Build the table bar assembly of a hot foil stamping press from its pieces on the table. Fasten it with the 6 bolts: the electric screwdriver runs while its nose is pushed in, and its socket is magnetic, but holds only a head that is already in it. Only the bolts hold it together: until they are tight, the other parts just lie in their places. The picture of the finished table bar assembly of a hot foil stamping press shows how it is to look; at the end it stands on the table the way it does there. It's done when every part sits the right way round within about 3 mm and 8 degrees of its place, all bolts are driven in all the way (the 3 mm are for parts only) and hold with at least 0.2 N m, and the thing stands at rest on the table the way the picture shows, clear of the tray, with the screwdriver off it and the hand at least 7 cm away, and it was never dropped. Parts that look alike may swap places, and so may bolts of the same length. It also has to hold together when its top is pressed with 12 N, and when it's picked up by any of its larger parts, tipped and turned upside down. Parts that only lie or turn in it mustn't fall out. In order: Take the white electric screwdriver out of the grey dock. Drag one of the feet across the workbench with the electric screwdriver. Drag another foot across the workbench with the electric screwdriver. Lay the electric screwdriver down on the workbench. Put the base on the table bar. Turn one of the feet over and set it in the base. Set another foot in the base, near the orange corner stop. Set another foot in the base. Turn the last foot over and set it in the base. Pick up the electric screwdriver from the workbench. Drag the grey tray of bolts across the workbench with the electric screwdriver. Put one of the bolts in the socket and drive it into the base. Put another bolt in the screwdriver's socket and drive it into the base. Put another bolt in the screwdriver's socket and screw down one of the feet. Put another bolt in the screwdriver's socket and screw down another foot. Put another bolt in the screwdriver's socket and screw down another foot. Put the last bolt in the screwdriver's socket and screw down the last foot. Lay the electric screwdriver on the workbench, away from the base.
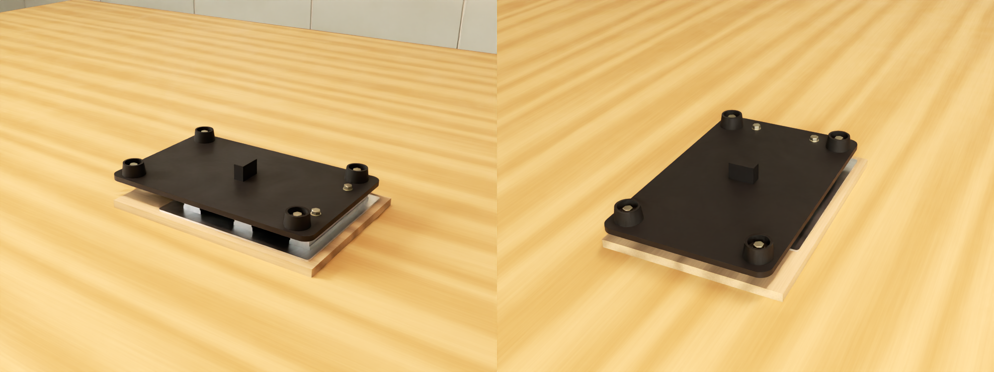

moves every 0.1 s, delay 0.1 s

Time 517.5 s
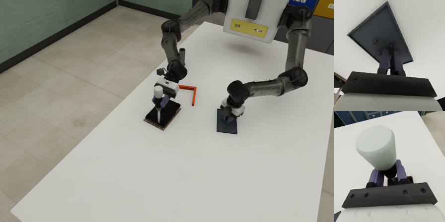C548 R493673421452540422415500552031e511653539 L577707426497600497563500422010e654672459

hold
R501505502
hold
hold
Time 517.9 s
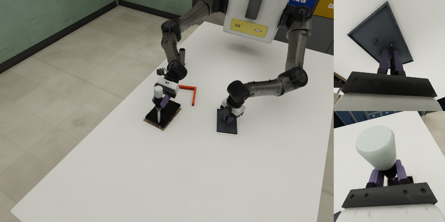C548 R493673421452540422415500552031e510653539 L577707426497600497563500422010e654672459

R501505501
hold
hold
hold
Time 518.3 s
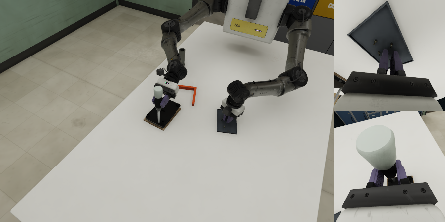C548 R493674421452540422415500552031e511653539 L577707426497600497563500422010e654672459

hold
hold
hold
hold
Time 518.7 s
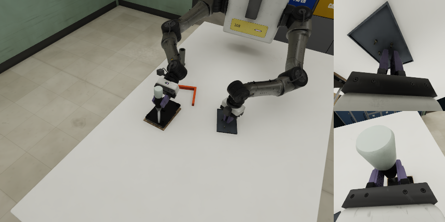C548 R493674421452540422415500552031e511653539 L577707426497600497563500422010e654672459

hold
hold
R500504502501500499500
hold
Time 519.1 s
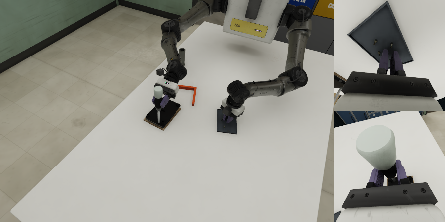C548 R493674421453540422414500552031e511653539 L577707426497600497563500422010e654672459

hold
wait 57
R501503501501499500500
R501502500501498500500
R501500500501497499500
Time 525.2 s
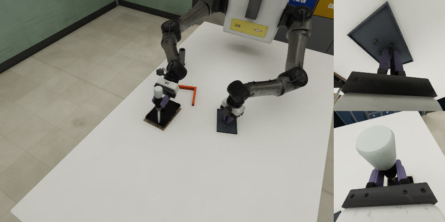C548 R493673421454540421414500551031e510653539 L577707426497600497563500422010e654672459

R500498499501496499500
R500498499
hold
hold
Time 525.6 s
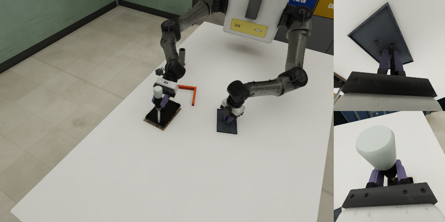C548 R493673420457541420412500547031e510652539 L577707426497600497563500422010e654672459

R501497499
R500496499
R500495499
hold
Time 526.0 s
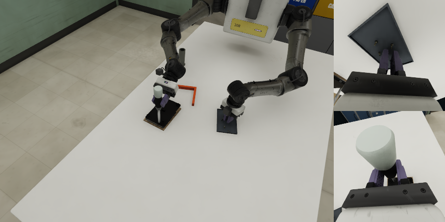C548 R493672420457542420412500547031e510652539 L577707426497600497563500422010e654672459

R499498500
R499497500
R499495500
R499490500 L500503499500498500500
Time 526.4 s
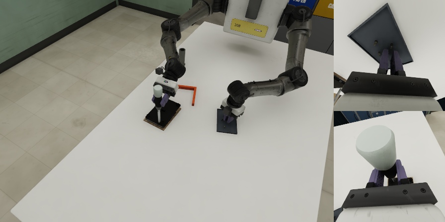C548 R493671420457542420412500547031e510651539 L577707426497600497563500422010e654672459

R499485500500501500500 L501506498500495500500
R499484500500503500500 L502509499500494500500
R499485500500503500500 L502510500500495500500
R500489500500502500500e500491498 L502507500
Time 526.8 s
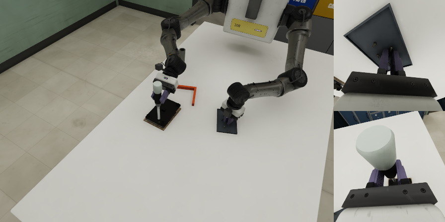C548 R492665420454542421413500550031e510648539 L578710426497600497568500427010e654674460

R500491500500502500500 L501503500500499500500
hold
hold
hold
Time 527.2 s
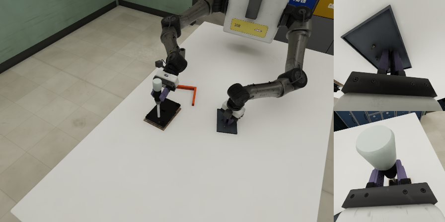C548 R492663420453542422414500552031e510646538 L578711426497600497569500428010e655674460

L500501500500500500497
hold
hold
hold
R500499500 L499501500500500500497
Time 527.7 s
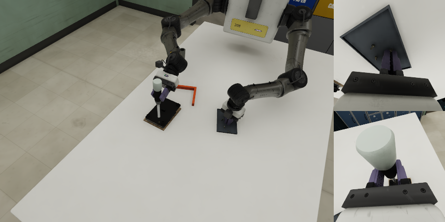C548 R492663420453542422414500552031e510646538 L579711425497600497569500428004e655674460

hold
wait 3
L499501500500500500508
hold
hold
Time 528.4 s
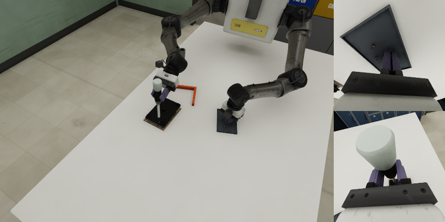C548 R492663420453542422414500552031e510646538 L578711425498600497569500428002e654674460

hold
hold
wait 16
L500498500
L501493501
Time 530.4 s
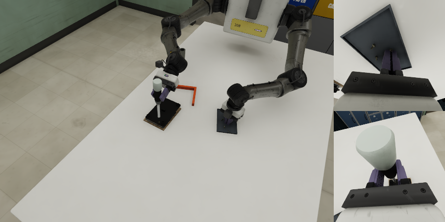C548 R492663420453542422414500552031e510646538 L578711426498600497569500428002e654674460

L500484501501499501500
L499476501504497502500
L498475501510492503500
L497480503516486505500
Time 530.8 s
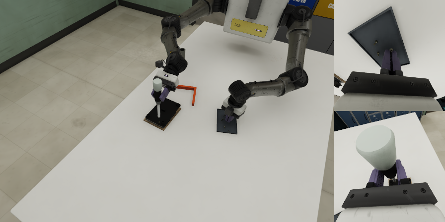C548 R492663420453542422414500552031e510646538 L578703426496600501572504430002e654671459

L497485504519482506500
L498487504521481506500e498498500
L497488503521480506500
L495489501521480505500
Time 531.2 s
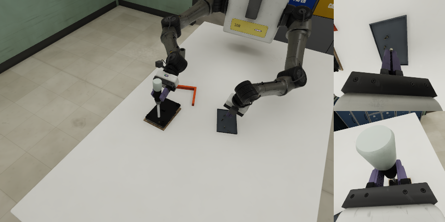C548 R492663420453542422414500552031e510646538 L578697428484595527586527456002e652670459

R504497500 L492492500521481504500
R509496501 L489495499521481503500
R517495501 L487496498521480502500
R526494502 L486495497522480502500
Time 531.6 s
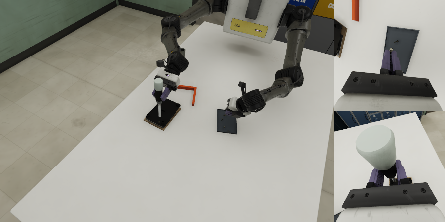C548 R495662421453542422414500552031e510646538 L574694428468581549591540493002e647670460

R536491504 L487495497522481502500
R542489505 L487496497521481502500
R545487505e505494494 L486496497522481501500
R547486503 L486496497523482501500
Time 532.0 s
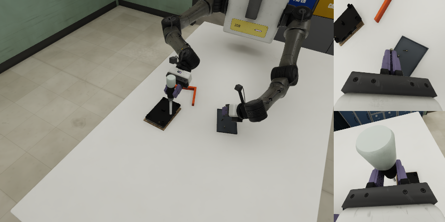C548 R511658422453542422414500552031e511646537 L568692427450562561587537533002e643668462

R548484503 L486495496522482501500
R549483503e513491487 L487495496522482501500
R549483504 L488495496523483501500
R549485504 L488496497523484501500
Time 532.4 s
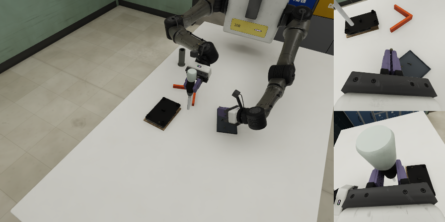C548 R532652424453542422414500552031e517642531 L563690425433540563573521565002e640669464

R543486504 L488496501521486501500
R536489503e515492488 L487497505516489501500
R526493503 L487498506509494501500e500512506
R517495502 L488499505
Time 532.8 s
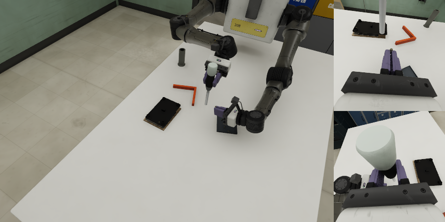C548 R549647425453542422414500552031e523640526 L558688426422522558560501580002e640675466

R508498501 L493500503501500500500
R504496500 L497498501500500500500
hold
hold
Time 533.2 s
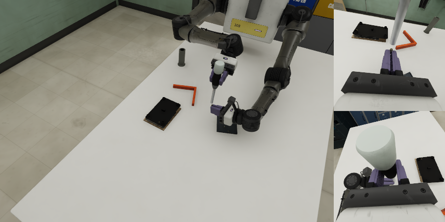C548 R552646426453542422414500552031e524640525 L555688427421521558559500581002e640676467

hold
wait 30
R500500500
R502503499
R503506499
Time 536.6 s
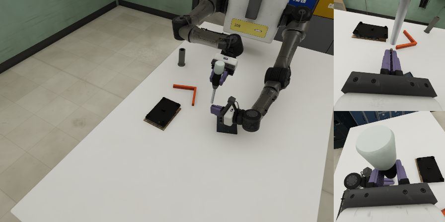C548 R553647426453542422414500552031e524640525 L555689427421522558559500581002e640676467

R502506499
R501505499e500500500
R500504499
R500502500
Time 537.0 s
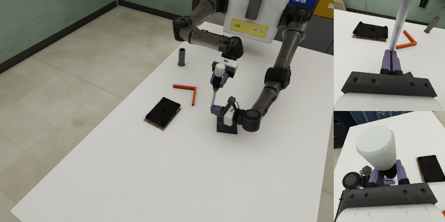C548 R553649425453542422414500552031e525641525 L555689427421522558559500581002e640676467

hold
R500501500
R500501500
R500501500
R500501500
hold
R500501500
hold
R500501500500500500500
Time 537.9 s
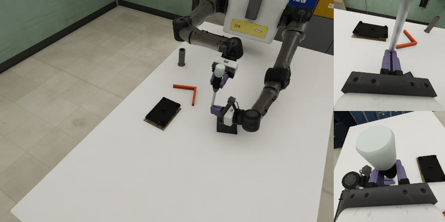C548 R554650426453541422414500552031e525641525 L555689427421522558559500581002e640676467

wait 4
R500502500
R500503501
R500504501
R500504501
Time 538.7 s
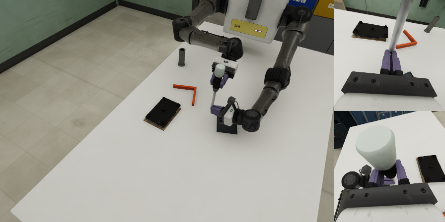C548 R554650426453541422414500552031e524642525 L555689427421522558559500580003e640676467

R500504501
R500504500 L499498500502500503500
L499498501505500506500
R500503500 L498498501506500508500
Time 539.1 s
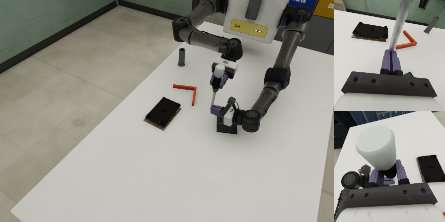C548 R554651426453541422414500552031e524642525 L555689428421518559559500580002e639676467

L498498501506499509500
L498498501507499509500
L498499501506500508500e493493502
L498498500504500506500
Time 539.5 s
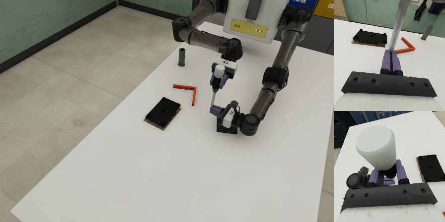C548 R554651426453541422414500552031e524642525 L554689428419502559559500581002e637676468

L499498500502500503500
hold
hold
R500500499
